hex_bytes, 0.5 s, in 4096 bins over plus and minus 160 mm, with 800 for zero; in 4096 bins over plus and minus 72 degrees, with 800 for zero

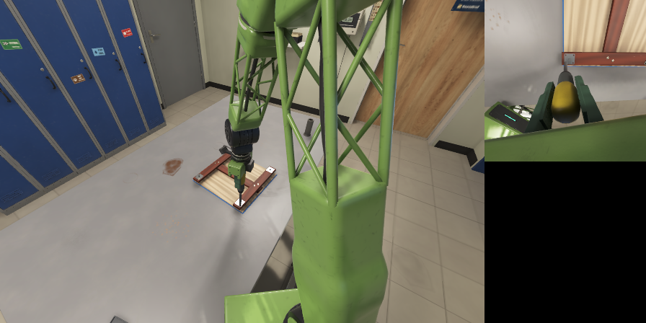R -9 571 505, -3 100 0, 38 1 92, 34. Base. Head -5 42. Camera 748, 0 67 74, 100 0 0

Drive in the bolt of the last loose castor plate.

8038017AC800800800CA2800800800800800
